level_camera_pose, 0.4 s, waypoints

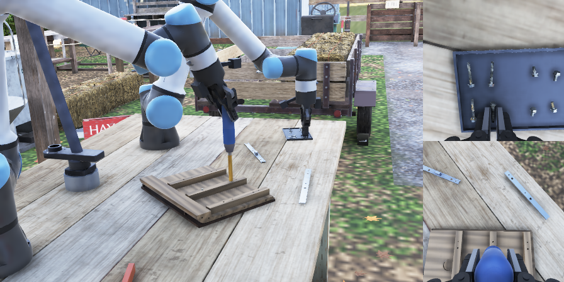R 28 293 1200, 36 90 24, 57 -1 -82, 32. L 328 494 1687, 0 100 0, 7 0 100, 6. Camera 524, -1 30 96, 100 5 0
R507573550536590524557499418032 L582623672500600500507500600006

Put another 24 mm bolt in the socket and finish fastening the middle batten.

R507575550536590524557499418022 L581624676500600500507500600008
